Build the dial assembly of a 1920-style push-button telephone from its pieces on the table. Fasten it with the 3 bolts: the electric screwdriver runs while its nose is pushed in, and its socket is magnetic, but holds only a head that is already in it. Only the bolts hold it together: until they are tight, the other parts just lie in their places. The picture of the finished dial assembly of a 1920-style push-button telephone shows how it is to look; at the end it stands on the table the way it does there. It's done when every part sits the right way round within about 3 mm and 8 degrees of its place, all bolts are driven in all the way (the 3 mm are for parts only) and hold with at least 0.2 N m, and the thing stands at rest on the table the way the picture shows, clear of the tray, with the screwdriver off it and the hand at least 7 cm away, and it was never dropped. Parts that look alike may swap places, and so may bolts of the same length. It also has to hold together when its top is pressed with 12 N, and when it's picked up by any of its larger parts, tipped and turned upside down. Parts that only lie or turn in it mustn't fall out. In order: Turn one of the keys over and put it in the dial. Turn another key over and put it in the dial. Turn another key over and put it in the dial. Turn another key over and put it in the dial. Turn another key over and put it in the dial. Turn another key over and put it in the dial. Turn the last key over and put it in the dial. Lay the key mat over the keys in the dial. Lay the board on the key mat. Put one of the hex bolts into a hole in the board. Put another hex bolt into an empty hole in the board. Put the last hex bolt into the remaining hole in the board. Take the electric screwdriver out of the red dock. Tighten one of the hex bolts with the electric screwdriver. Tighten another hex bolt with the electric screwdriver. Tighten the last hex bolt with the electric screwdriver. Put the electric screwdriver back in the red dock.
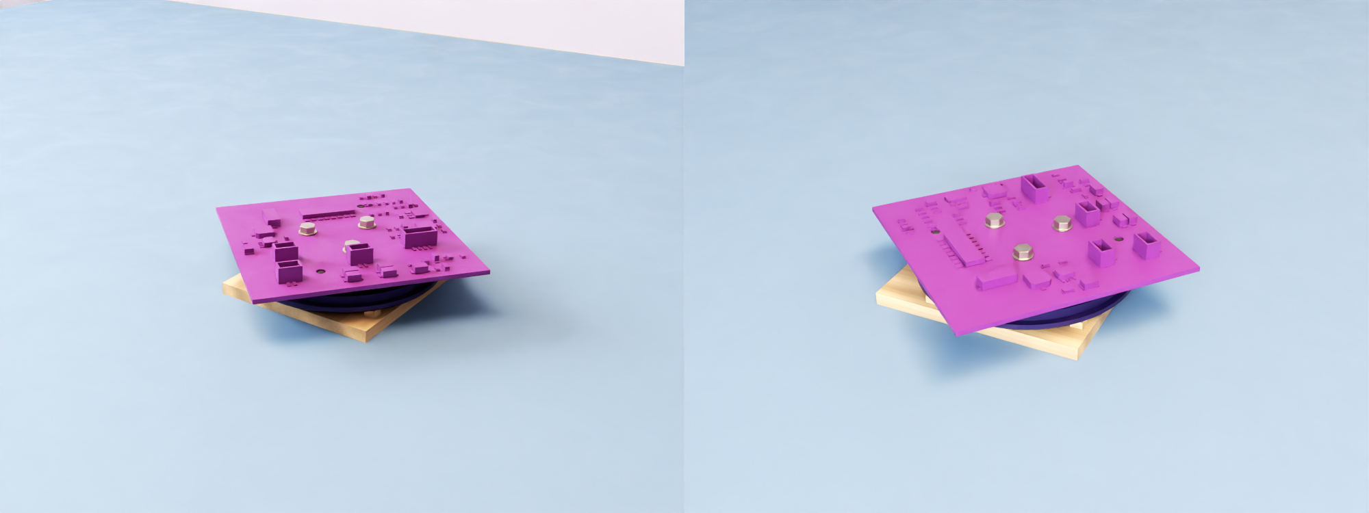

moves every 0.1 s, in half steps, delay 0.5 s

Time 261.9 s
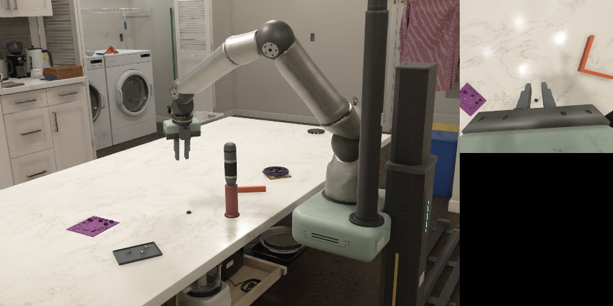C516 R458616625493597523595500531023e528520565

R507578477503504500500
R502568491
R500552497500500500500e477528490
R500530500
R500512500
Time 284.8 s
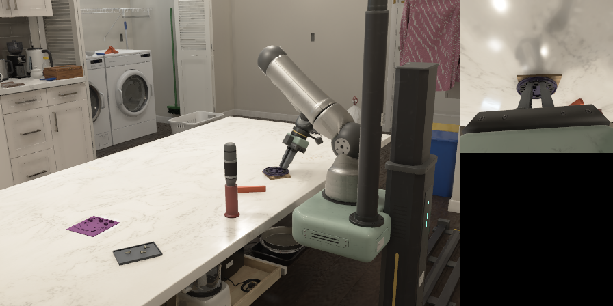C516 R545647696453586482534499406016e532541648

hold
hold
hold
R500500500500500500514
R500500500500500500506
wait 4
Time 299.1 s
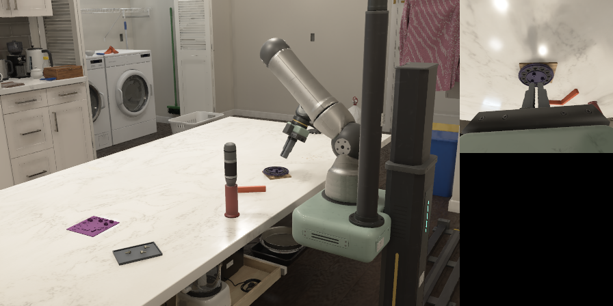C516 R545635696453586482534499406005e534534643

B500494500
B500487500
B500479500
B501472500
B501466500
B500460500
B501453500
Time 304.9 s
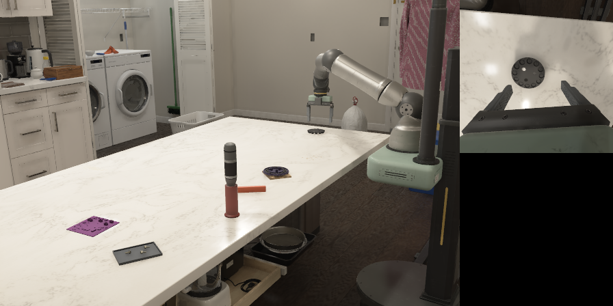C516 R607639855499600496592499462102e605555770

hold
R500500500502500501497
hold
hold
hold
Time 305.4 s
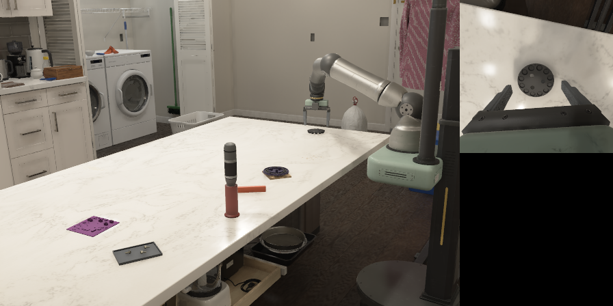C516 R605643857501600499594499466107e604558771

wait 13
R500512500
R499530502
R499532502
R500520500
R500512500
R500510500
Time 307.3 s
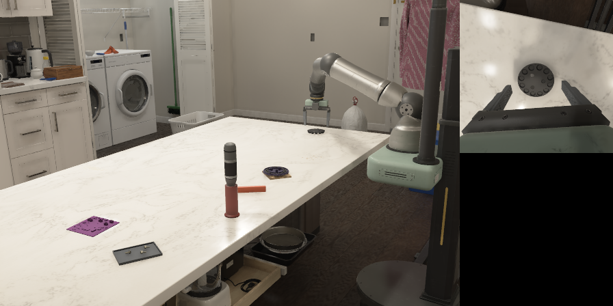C516 R605644857500600500594500466104e604558771

R500508500
hold
R500504500
hold
R500502500
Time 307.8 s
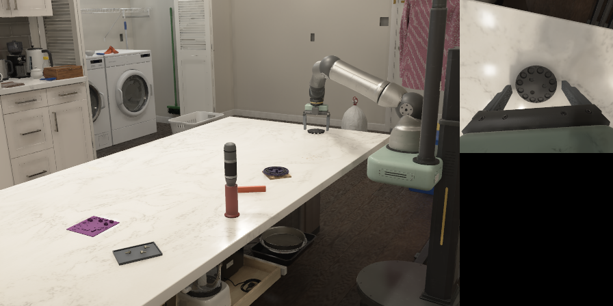C516 R605650857500600499594500466104e604561772

hold
hold
hold
hold
hold
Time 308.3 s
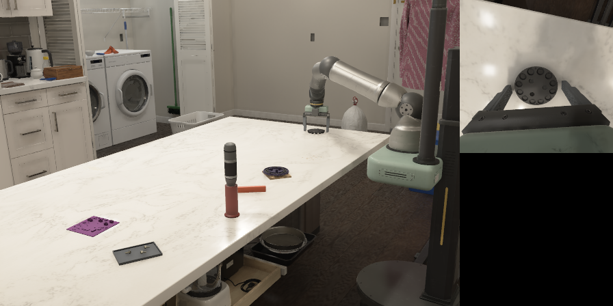C516 R605651857500600499594500466104e604561772

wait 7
R500500500498500499497
hold
R500500500500500500497
hold
R500500500500500500497
hold
R500500500500500500497
hold
R500500500500500500497
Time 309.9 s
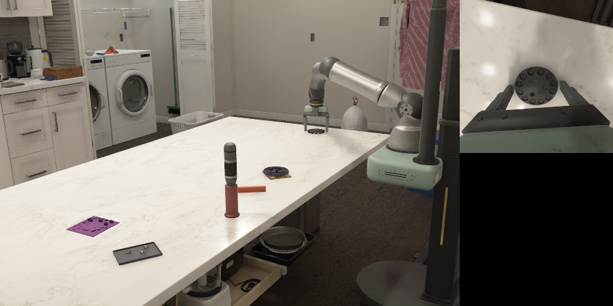C516 R605651857501600499594499466098e604562772

hold
R500500500500500500497
hold
hold
R500498500
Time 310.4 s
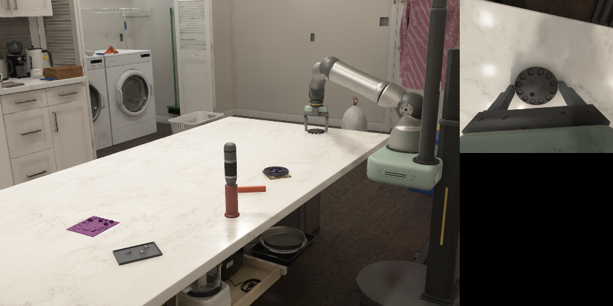C516 R605651857501600499594499466089e604562772

R500492500
R498486499
R498482499e497496495
hold
hold
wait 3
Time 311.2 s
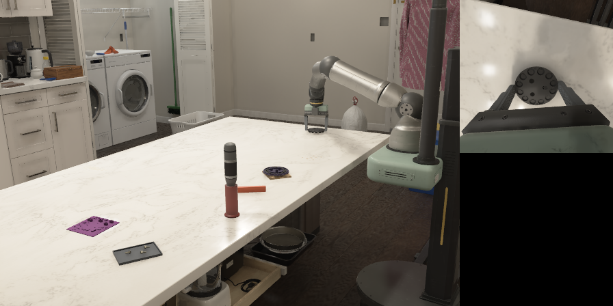C516 R605649857500600499594499466089e604561772

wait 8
R500492497500500500490
R498474490500498500490
R491460474500496500490
R481460446500490500500
R471468421500486500500
R464480410500484500500e475456422
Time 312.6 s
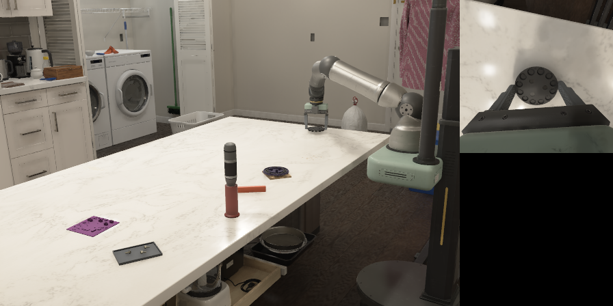C516 R605648857501600499594499466089e604560771

R463488409498484499500
R462492410498484499500
R463492409498484499500
R466494409500484500500e492466427
R467494410500484500500
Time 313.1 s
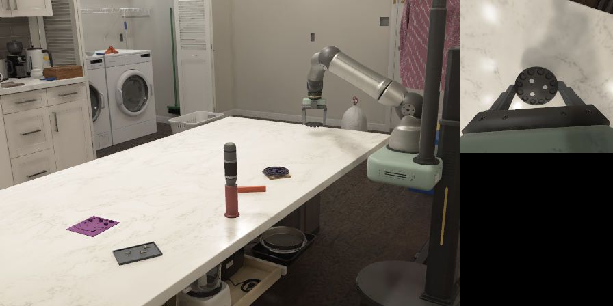C516 R598639840500600500597500476089e599548756

R467494410498484499500
R467494410498484499500
R466496409500484500500e507476432
R466496409500484500500
R466498412500484500500
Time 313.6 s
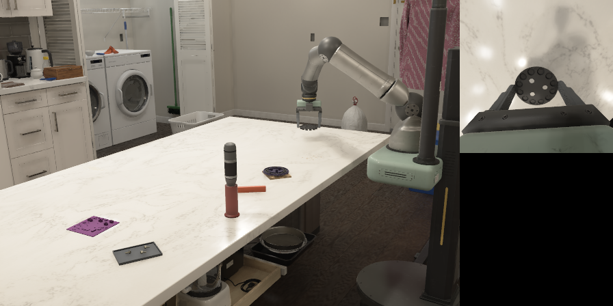C516 R588637815500600500600500491089e596537735

R466500412497484500500e510484440
R464500410498484499500
R467500410500484500500
R469498409500484500500
R466498409500484500500e520490443
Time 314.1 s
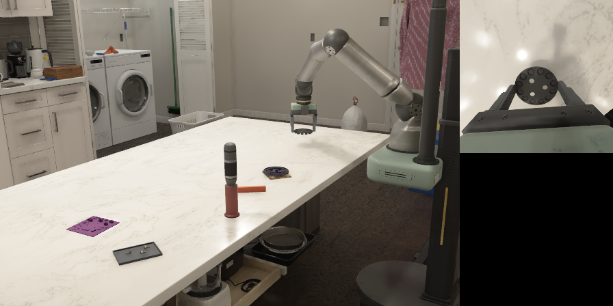C516 R578636790501600500600499507089e599530716

R463500409500484500500
R464500410497484500500
R464502407497484500500e517498451
R466504406500484500500
R466504406500484500500
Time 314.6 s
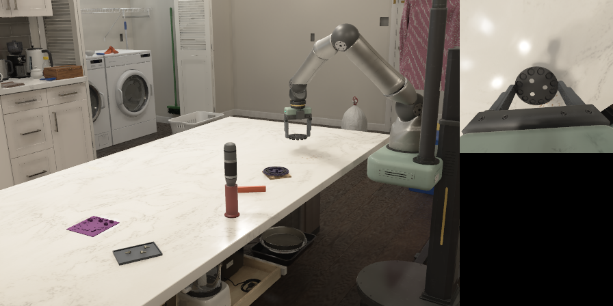C516 R568635765501600500598499522089e603526700

R464502410500484500500
R463502412500484500500e510508455
R463504409500484500500
R464506407499484502500
R467506410499482502500
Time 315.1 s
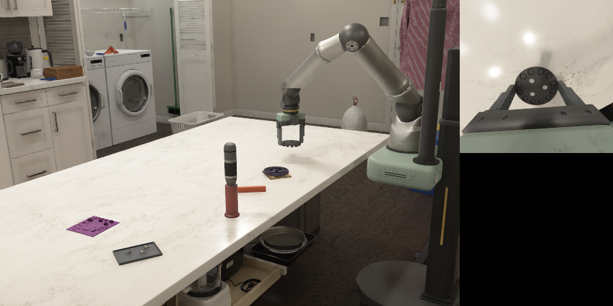C516 R557636740501600499593499537089e608526686

R467506410500482500500e506518460
R467506413500484500500
R469510420500486500500
R476516436499490502500
R483524459499494502500
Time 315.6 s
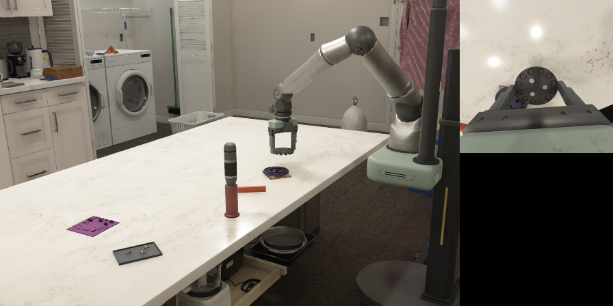C516 R547637715501600499586500552089e610528675

R490522478498496499500
R497512492
hold
hold
hold
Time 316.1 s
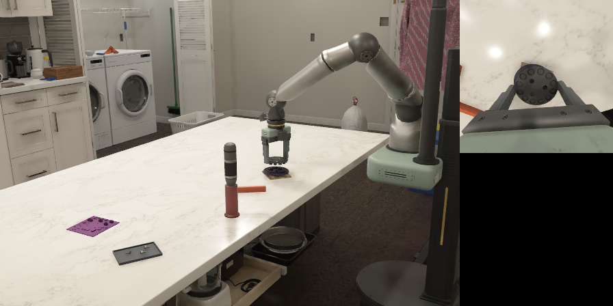C516 R539641696501600500579500561089e609534668

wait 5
R500504500
R502510501502500501500
R503512500
R501510498
R501510498
R502510501
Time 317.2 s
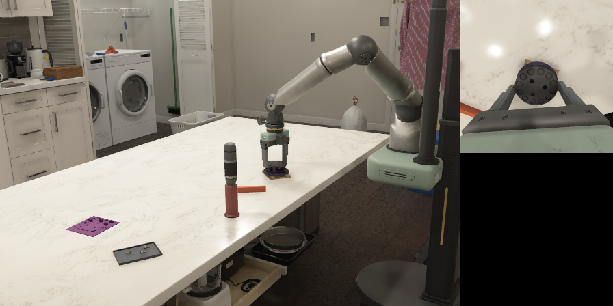C516 R538643695501600499579499562089e608535667

R502508501
R500506500
R500504500
R500504500
R500504500
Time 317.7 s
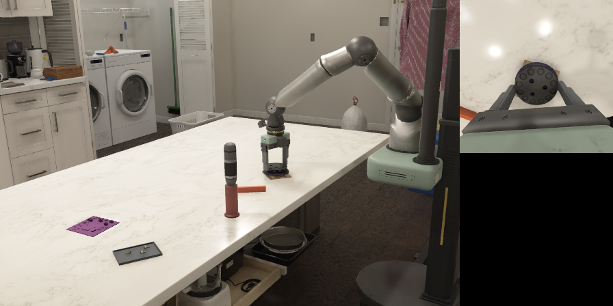C516 R539646695501600500579499562089e607536667

R500504500e500506494
hold
hold
hold
hold
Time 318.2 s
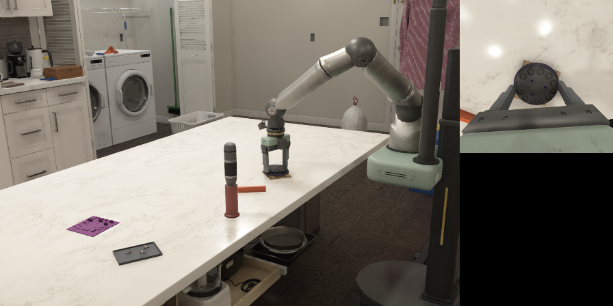C516 R539647695501600500579499562089e607537667

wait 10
R499502502
hold
R498502499500498500500
R501502498
R503502500500500500500
R502502501500502500500
R497502503
R499502502500502500500
R500500500
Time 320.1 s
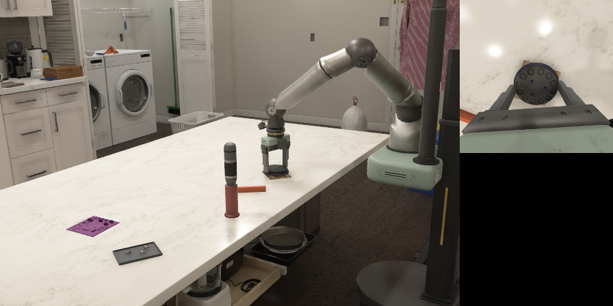C516 R539647695501600500578499562089e607537666

hold
R502500501
R500500503500498500500
R499500502
hold
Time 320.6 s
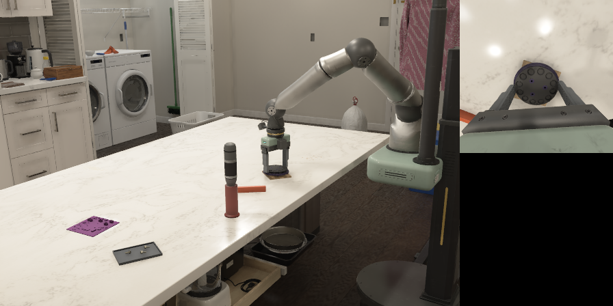C516 R539647695501600499579500561089e607537666

R500500497
R501500498
R502498501500502500500
R500498503
R497500500
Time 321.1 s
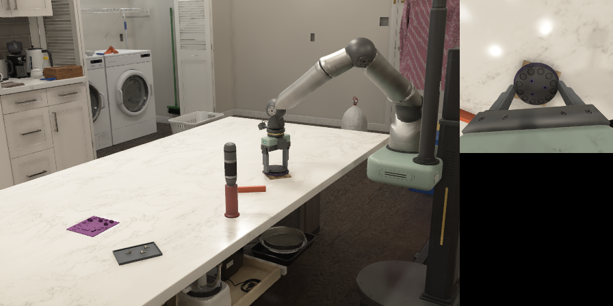C516 R539647695501600499579500562089e607537667

hold
R498502499
R498504499
hold
R498502499
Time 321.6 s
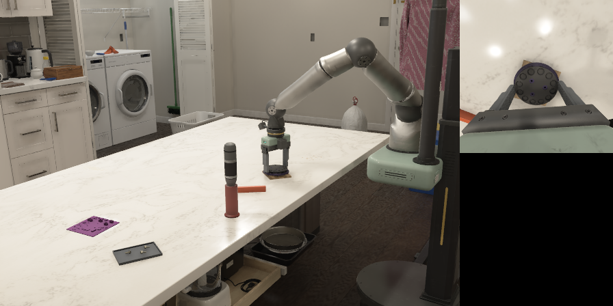C516 R539647695501600499579500561089e607537667

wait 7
R498502499500498500514
R498502499500498500509
R498502499500500500500
hold
hold
R500492500
R500482500
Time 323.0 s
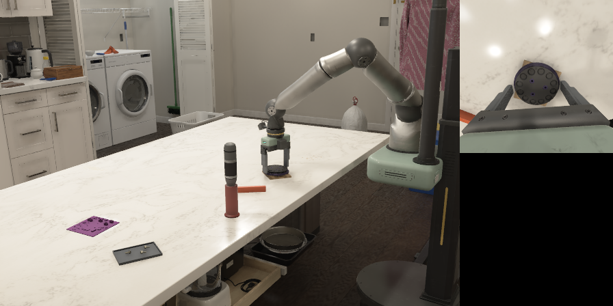C516 R539648695501600500579499562097e607538666

R500474500
R500472500
R500482500
R500494500
hold
hold
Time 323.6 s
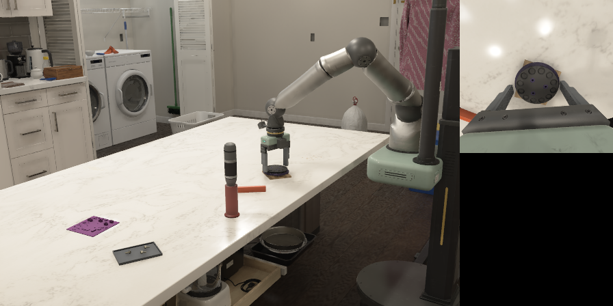C516 R539645695501600500579499562098e608536667

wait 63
R498486499
R497466500
R489448498e513488501
R476434495
R466430494
